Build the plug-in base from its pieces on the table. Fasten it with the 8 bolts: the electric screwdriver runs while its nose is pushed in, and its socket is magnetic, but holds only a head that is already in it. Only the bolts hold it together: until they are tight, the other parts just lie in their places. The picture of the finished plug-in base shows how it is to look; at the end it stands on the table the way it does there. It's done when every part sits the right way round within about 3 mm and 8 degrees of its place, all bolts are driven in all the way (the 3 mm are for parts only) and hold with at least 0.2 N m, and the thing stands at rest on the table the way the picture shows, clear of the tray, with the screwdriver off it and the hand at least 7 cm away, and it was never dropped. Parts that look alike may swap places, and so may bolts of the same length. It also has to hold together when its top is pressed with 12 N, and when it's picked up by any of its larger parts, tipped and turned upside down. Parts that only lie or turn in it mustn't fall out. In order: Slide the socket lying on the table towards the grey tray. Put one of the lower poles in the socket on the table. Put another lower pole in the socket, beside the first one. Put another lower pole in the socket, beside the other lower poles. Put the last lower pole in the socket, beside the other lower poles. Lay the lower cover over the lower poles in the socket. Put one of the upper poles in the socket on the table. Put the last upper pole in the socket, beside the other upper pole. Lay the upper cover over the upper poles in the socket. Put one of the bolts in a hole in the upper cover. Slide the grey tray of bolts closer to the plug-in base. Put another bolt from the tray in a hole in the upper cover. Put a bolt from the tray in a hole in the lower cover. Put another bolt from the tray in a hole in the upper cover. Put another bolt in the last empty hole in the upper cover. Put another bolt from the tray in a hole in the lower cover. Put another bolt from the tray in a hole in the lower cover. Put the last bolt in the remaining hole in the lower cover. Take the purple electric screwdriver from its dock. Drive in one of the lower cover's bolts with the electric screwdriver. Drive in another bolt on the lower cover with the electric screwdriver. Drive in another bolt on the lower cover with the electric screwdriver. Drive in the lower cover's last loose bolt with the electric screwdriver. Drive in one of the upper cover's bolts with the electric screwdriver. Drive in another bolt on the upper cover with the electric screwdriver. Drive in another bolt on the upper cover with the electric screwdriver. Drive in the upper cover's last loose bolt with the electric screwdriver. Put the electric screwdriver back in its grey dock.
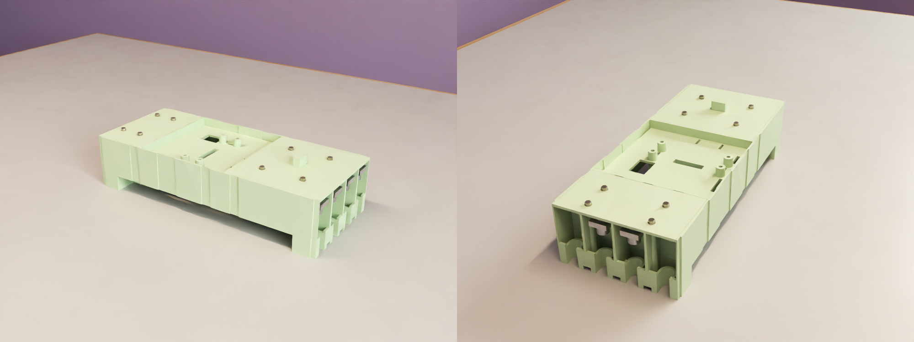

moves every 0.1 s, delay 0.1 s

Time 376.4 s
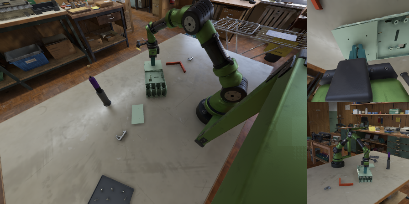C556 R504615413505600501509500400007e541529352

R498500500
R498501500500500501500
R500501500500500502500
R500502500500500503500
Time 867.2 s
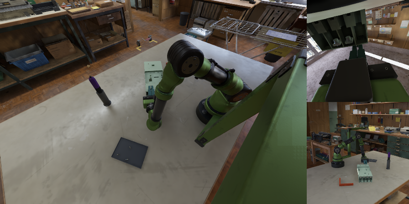C556 R500612353491498600400499491006e525538308

R499502501
hold
R500500500500500500500
R499501500
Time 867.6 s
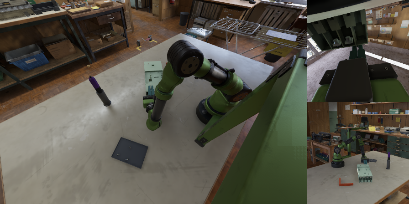C556 R500612353492498600400499492006e524539308

hold
hold
hold
hold
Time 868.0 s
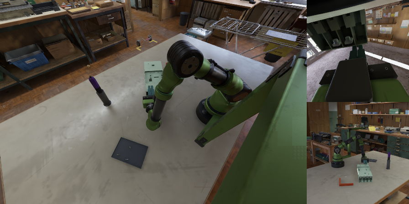C556 R500612353492498600400499492006e524539308

hold
hold
hold
hold
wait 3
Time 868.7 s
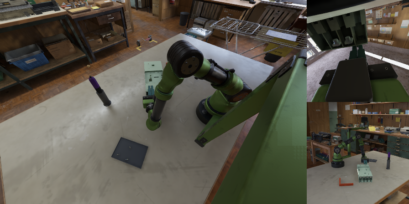C556 R500612353492498600400499492006e524539308

hold
hold
hold
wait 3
R500501500499499499500
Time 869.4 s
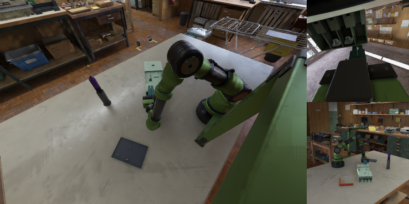C556 R500612353492498600400499492006e524539308

R501500500
R502500500
R502500500
R501501501
